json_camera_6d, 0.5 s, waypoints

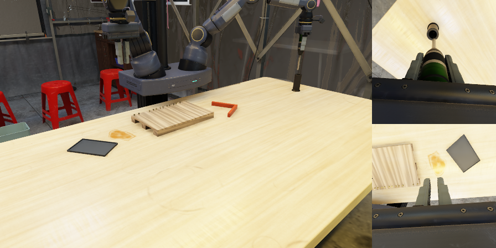R -214 -218 948, 0 92 40, -78 25 -58, 12. L 646 -428 1556, 0 92 40, -8 40 -91, 38. Base. Camera 477, 0 -92 -40
{"right": {"position": [-0.214, -0.218, 0.948], "rotation": [0.628, 0.314, -0.712, -0.778, 0.249, -0.576], "gripper": 0.012}, "left": {"position": [0.646, -0.428, 1.556], "rotation": [0.997, 0.036, -0.076, -0.084, 0.399, -0.913], "gripper": 0.038}, "base": [0.000, 0.000, 0.000]}

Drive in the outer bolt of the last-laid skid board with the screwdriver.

{"right": {"position": [-0.214, -0.218, 0.948], "rotation": [0.628, 0.314, -0.712, -0.778, 0.250, -0.576], "gripper": 0.012}, "left": {"position": [0.471, -0.400, 1.487], "rotation": [0.984, -0.071, 0.166, 0.181, 0.390, -0.903], "gripper": 0.028}, "base": [0.000, 0.000, 0.000]}
